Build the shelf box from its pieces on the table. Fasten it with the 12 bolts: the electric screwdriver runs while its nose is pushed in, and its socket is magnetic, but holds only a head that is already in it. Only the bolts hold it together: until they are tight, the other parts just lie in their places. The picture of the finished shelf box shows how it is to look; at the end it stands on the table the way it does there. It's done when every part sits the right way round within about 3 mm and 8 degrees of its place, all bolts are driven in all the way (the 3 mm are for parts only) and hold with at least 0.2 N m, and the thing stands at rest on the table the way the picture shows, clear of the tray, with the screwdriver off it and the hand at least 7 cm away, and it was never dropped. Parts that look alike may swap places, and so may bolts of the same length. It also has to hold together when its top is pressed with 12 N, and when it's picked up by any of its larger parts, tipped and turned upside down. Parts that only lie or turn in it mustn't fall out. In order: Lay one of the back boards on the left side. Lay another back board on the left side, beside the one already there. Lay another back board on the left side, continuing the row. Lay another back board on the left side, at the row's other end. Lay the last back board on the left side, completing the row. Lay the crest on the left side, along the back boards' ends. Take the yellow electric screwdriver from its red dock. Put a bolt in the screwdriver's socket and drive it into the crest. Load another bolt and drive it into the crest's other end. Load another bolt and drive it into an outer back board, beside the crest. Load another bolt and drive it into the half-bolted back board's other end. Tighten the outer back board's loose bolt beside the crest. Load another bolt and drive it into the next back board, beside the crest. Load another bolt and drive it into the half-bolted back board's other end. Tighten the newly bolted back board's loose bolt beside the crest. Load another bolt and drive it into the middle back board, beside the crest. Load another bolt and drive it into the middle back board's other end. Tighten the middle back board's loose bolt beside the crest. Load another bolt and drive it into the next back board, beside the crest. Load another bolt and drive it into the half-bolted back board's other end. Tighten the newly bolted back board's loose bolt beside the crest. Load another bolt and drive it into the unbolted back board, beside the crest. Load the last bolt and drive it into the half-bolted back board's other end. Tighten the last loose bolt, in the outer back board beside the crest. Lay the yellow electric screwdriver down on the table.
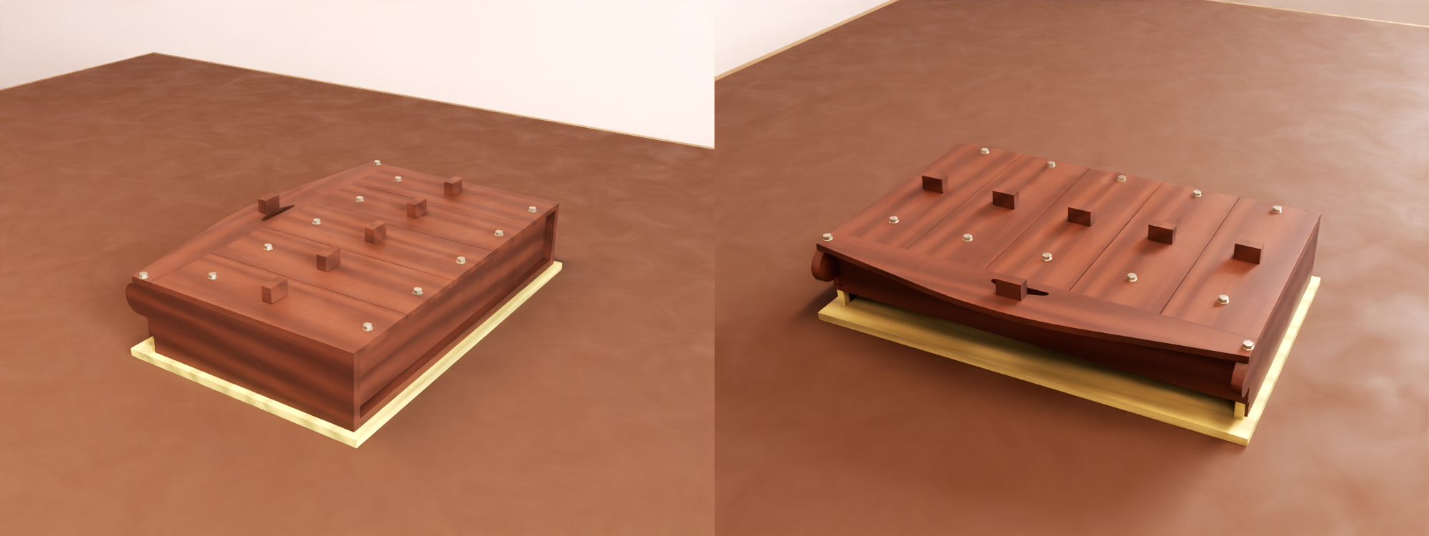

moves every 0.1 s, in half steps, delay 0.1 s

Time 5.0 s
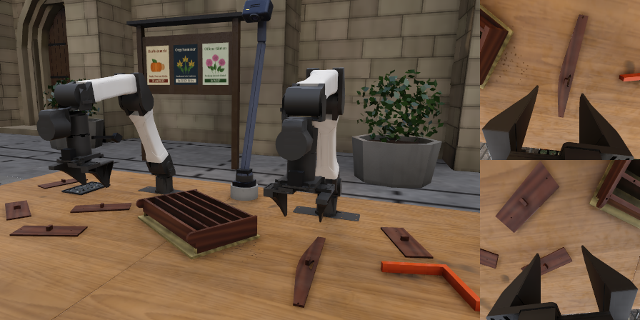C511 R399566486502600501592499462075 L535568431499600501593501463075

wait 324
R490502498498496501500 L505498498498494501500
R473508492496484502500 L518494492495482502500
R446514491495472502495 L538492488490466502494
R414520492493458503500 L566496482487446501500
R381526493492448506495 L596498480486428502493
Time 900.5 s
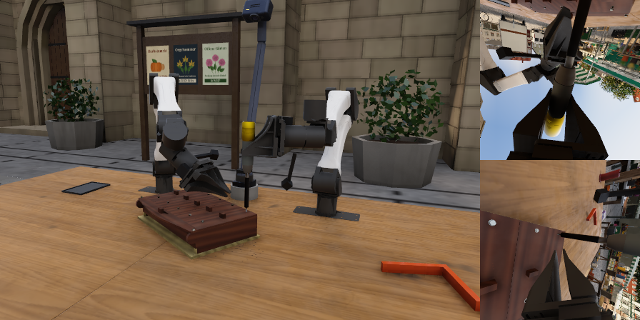C511 R494563469574558465553419477012 L501537465400498494506502400029

L497480499491502504500
L496478495491498504500
hold
hold
L497478493
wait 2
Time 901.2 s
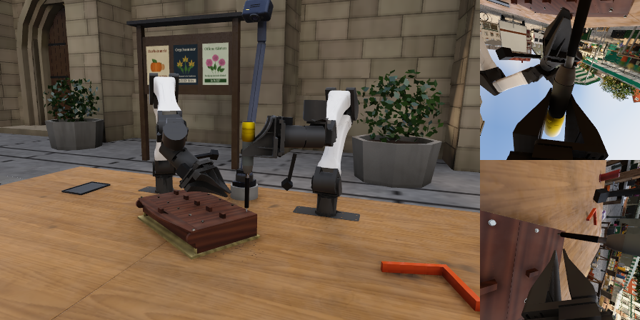C511 R494563469574558465553419477012 L501538465400499494506503400029

hold
hold
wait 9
L497478493
L498480490
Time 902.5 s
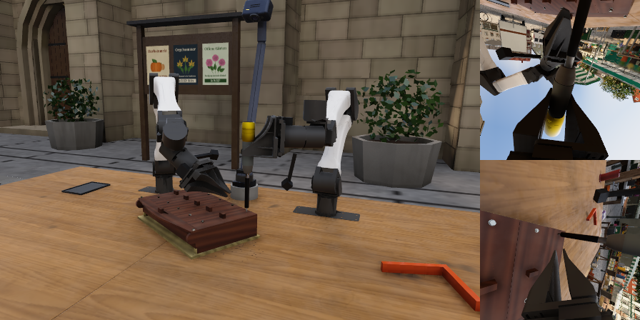C511 R494563469574558465553419477012 L501538465400499494506503400029

L498482490493500503500
L496484491
L497486493495500502500
L498492495496500502500
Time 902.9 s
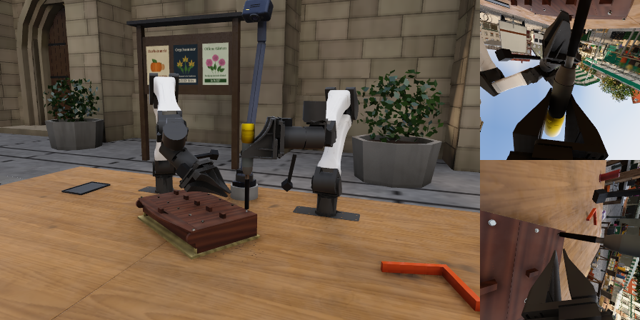C511 R494563469574558465553419477012 L501539465400499494506503400029

L499500498502500499500
L498504496
L497498493498496501500
L495496489496494502500
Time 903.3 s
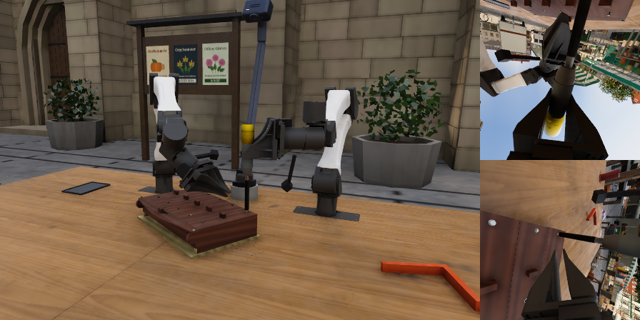C511 R494563469574558465553419477012 L501539465400500494506504400029

hold
L496496486
L494496487496494502500
hold
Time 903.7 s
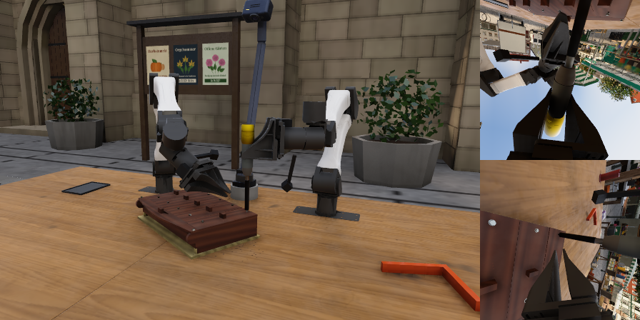C511 R494563469574558465553419477012 L501539464400500493507504400029

hold
L495494489494494501500
hold
hold
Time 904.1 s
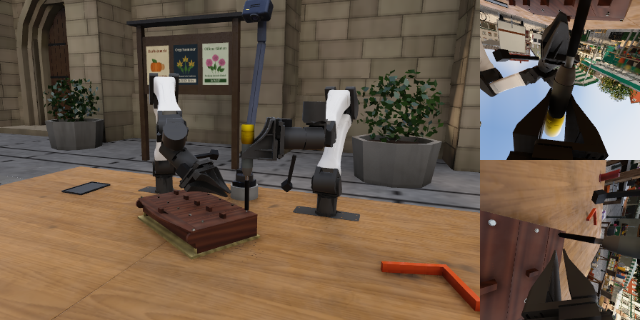C511 R494563469574558465553419477012 L500539464400500493507504400029

hold
hold
L497494488
hold
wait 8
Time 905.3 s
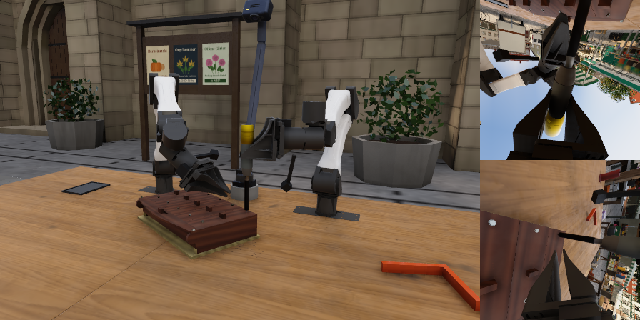C511 R494563469574558465553419477012 L500539464400500492508504400029

hold
L500500489497496499500
L501512493503496497500
L506542499518496490500
L510574507531496482500
L512598517542498477500
L513616525553500470500
L514620527553500470500
hold
L517612528
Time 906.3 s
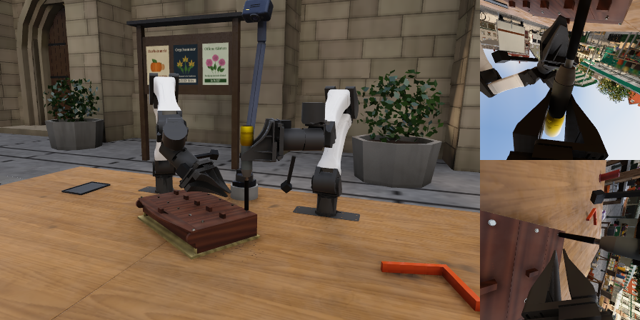C511 R494563469574558465553419477012 L500541464400502492508507401029

L517610528550500474500
hold
hold
hold
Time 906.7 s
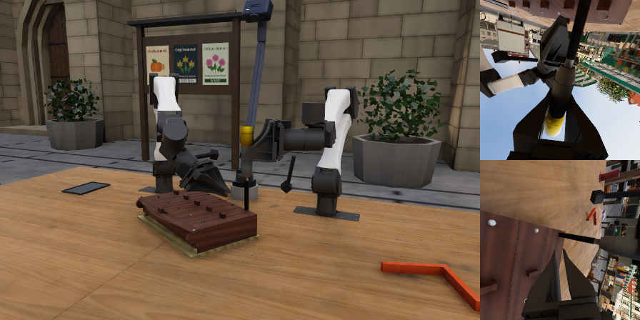C511 R494563469574558465553419477012 L500542464400502492508507401029

L515610530
hold
L515610530549500472500
hold
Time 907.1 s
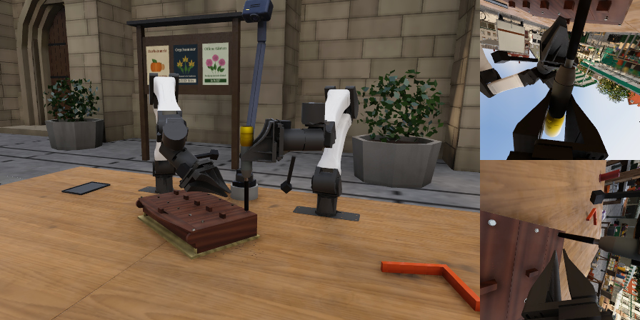C511 R494563469574558465553419477012 L500542464400502492508507401029

hold
hold
L517610530
hold
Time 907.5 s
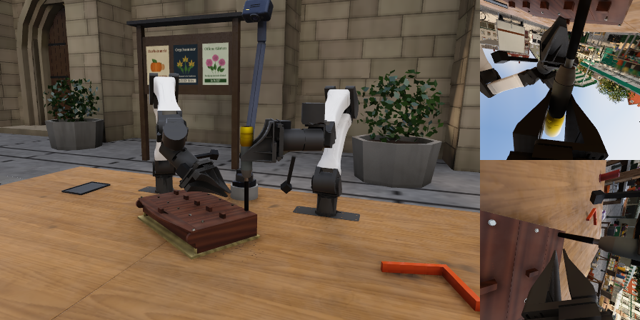C511 R494563469574558465553419477012 L500542464400502492508508401029

hold
hold
L517610530550498474500
hold
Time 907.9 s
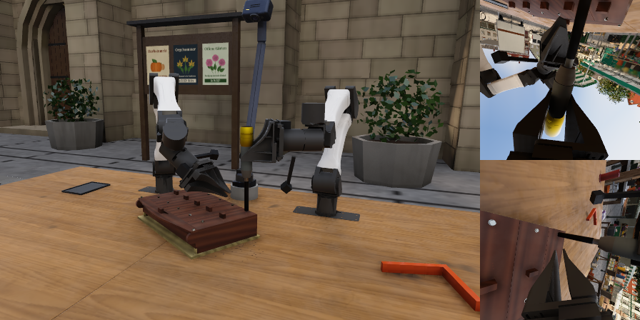C511 R494563469574558465553419477012 L500542464400503492508508401029

L517612528
hold
hold
hold
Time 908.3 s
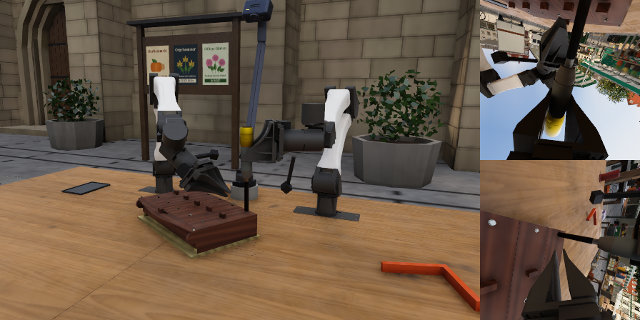C511 R494563469574558465553419477012 L500542463400503492508508401029

hold
hold
hold
L517610530549498472500
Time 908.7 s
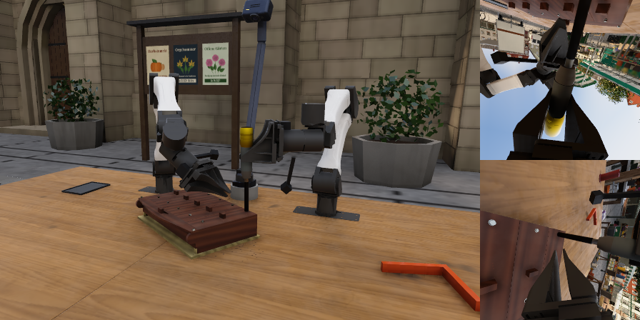C511 R494563469574558465553419477012 L500542463400503492508508401029

hold
hold
L517610530
hold
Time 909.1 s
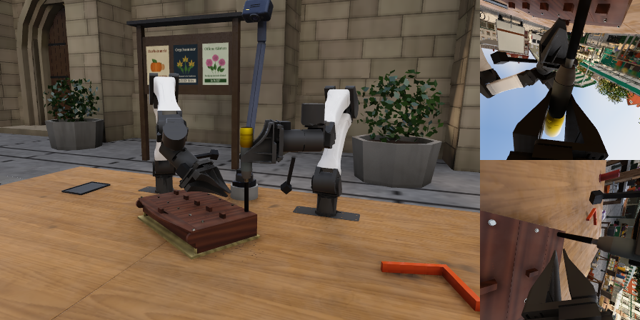C511 R494563469574558465553419477012 L500542464400503492508508401029

hold
hold
hold
hold
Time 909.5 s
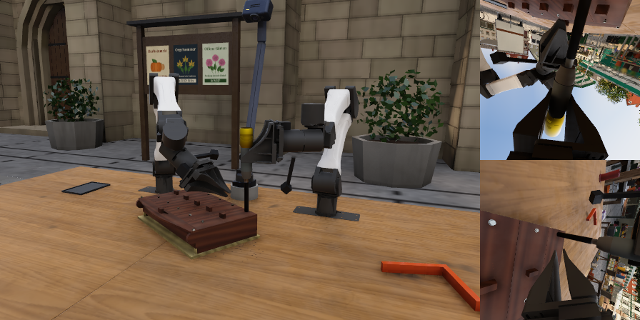C511 R494563469574558465553419477012 L500542463400503491509508401029

hold
hold
hold
hold
